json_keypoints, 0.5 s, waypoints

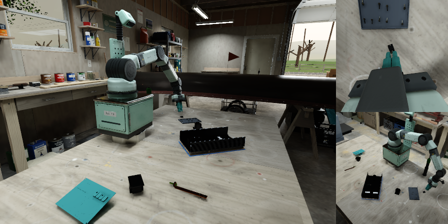R 116 525 53, 27 -21 -94, -62 -78 0, 6. Camera 613 -800 418, -40 88 -26, 91 42 1
{"arm": {"points": [83.7, 551.1, 165.3, 124.4, 535.5, 52.8, 108.3, 515.2, 52.8]}}

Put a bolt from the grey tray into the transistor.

{"arm": {"points": [82.2, 551.9, 142.2, 121.0, 534.0, 29.6, 108.6, 518.3, 29.6]}}
